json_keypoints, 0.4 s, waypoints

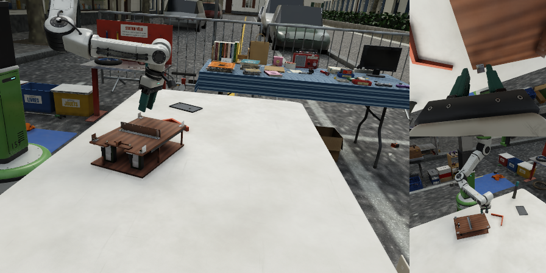R 691 -186 887, -25 3 -97, -26 -96 4, 39. Base. Camera 1058 -1394 1266, -10 93 -36, 99 13 7
{"arm": {"points": [721.1, -189.3, 1003.3, 699.0, -157.1, 886.0, 683.7, -213.9, 888.1]}, "base": [0.0, 0.0, 0.000]}

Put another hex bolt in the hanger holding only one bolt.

{"arm": {"points": [721.8, -190.3, 1011.9, 699.6, -157.6, 894.6, 684.0, -215.5, 896.8]}}
